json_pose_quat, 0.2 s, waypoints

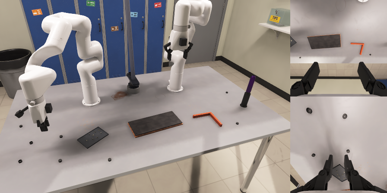R 415 -583 136, -1 1 -100, -99 14 1, 28. L 359 157 399, 1 0 -100, 0 100 0, 89. Camera 1318 -363 816, -80 28 -54, 32 95 2
{"right": {"position": [0.415, -0.583, 0.136], "rotation": [0.001, -0.656, 0.755, 0.007], "gripper": 0.028}, "left": {"position": [0.359, 0.157, 0.399], "rotation": [0.004, 0.000, 1.000, -0.001], "gripper": 0.089}}

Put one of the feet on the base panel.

{"right": {"position": [0.402, -0.627, 0.107], "rotation": [0.002, -0.591, 0.807, 0.003]}}
